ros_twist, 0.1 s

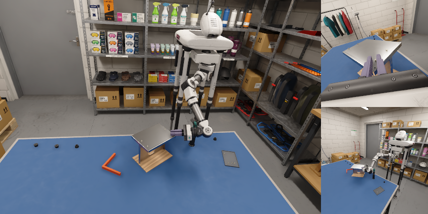R 798 -364 962, -17 -97 -15, -99 17 0, 13. Base. Camera 1730 -591 1700, -86 13 -50, 11 99 7

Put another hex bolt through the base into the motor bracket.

twist: {linear: {x: 0.000, y: 0.016, z: 0.075}, angular: {x: 0.00, y: 0.00, z: 0.00}}
gripper: {position: 0.013}
cmd_vel: {linear: {x: 0.000, y: 0.000}, angular: {z: 0.00}}
